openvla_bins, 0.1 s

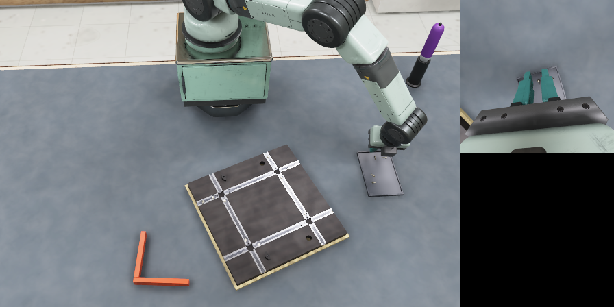R 417 -18 1282, 3 23 97, 100 7 -5, 20. Camera 1071, 0 -58 -81

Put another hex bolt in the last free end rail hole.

128 129 129 128 127 128 53
